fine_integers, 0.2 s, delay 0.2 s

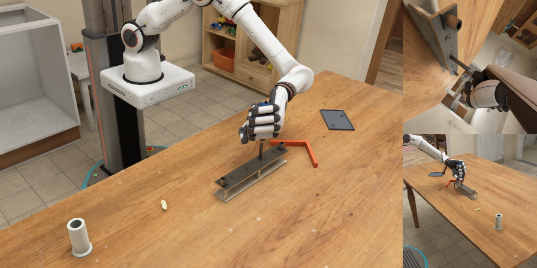R 661 -104 160, -49 -86 -16, 87 -47 -16, 0, tips 49 92 145, 29 60 90, 8 56 91, -14 51 84, -31 49 80. Base. Camera 1228 -779 717, -60 58 -55, 69 73 1
66076,-10367,15954,16833,11660,-15659,0,4928,9180,14534,2921,5953,9001,786,5580,9138,-1357,5121,8435,-3145,4902,8006,0,0,0

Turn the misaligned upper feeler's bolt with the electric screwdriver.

65174,-9453,15970,18074,10581,-16576,0,4863,9259,14505,2837,6130,8685,687,6579,8643,-1585,6218,8036,-3109,5586,7105,-5,6,0
